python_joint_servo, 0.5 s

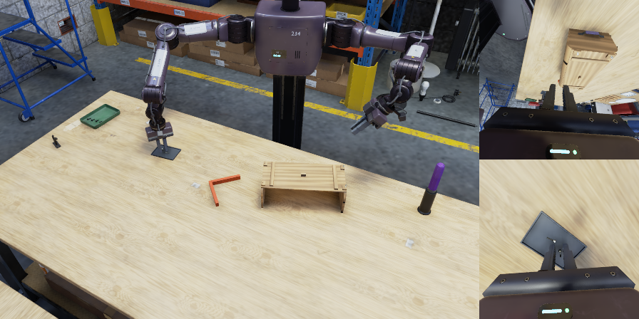R joints 95 76 -123 82 -61 5 -114, 418 -519 21, 0 0 -100, 52 -85 0, 14. L joints 93 74 -85 94 -78 37 32, 489 287 259, 6 -64 -76, 100 9 1, 14. Torso joints 703. Base. Camera 1763 127 1189, -74 -16 -65, -18 98 -4
right.servo_j([1.652, 1.321, -2.155, 1.430, -1.070, 0.087, -1.992])
right.gripper.move(0.014)
left.servo_j([1.624, 1.285, -1.482, 1.640, -1.359, 0.643, 0.562])
left.gripper.move(0.014)
torso.move(0.703)
base.move(0.000, 0.000, 0.000)

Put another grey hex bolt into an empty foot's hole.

right.servo_j([1.634, 1.312, -2.158, 1.420, -1.050, 0.091, -1.989])
right.gripper.move(0.000)
